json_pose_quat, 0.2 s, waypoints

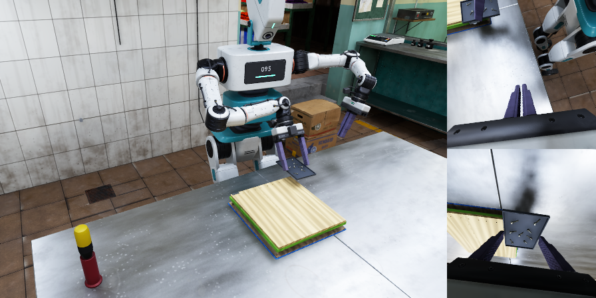R 452 1 858, 57 3 -82, -6 100 -1, 96. L 330 331 889, 0 -34 -94, -100 0 0, 6. Base. Camera 1407 -735 1555, -81 35 -47, 39 92 2
{"right": {"position": [0.452, 0.001, 0.858], "rotation": [0.297, -0.028, 0.954, 0.005], "gripper": 0.096}, "left": {"position": [0.330, 0.331, 0.889], "rotation": [0.122, 0.696, -0.697, 0.121], "gripper": 0.006}, "base": [0.000, 0.000, 0.000]}

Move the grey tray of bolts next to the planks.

{"right": {"position": [0.460, 0.073, 0.858], "rotation": [0.299, -0.135, 0.944, 0.043], "gripper": 0.086}, "left": {"position": [0.329, 0.331, 0.890], "rotation": [0.122, 0.696, -0.697, 0.122], "gripper": 0.008}, "base": [0.000, 0.000, -0.001]}
